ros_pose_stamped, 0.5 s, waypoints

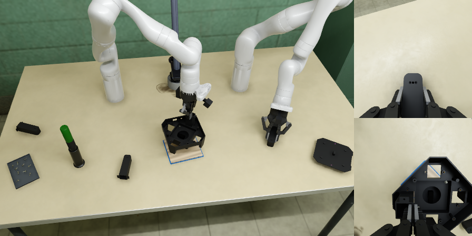R 397 6 179, 0 0 -100, 81 -59 0, 1. L 439 382 31, 45 -22 -86, -43 -90 0, 29. Camera 1292 -143 1121, -68 7 -73, 12 99 -1
right_pose: {position: {x: 0.3968, y: 0.0058, z: 0.1786}, orientation: {x: -0.891, y: -0.454, z: -0.001, w: 0.002}}
right_gripper: {position: 0.0015}
left_pose: {position: {x: 0.4393, y: 0.3821, z: 0.0308}, orientation: {x: 0.942, y: -0.211, z: 0.254, w: 0.058}}
left_gripper: {position: 0.0294}

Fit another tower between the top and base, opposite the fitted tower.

right_pose: {position: {x: 0.3978, y: 0.0049, z: 0.1377}, orientation: {x: -0.891, y: -0.454, z: -0.002, w: 0.003}}
right_gripper: {position: 0.0003}
left_pose: {position: {x: 0.4393, y: 0.3824, z: 0.0307}, orientation: {x: 0.941, y: -0.214, z: 0.254, w: 0.059}}
left_gripper: {position: 0.0002}
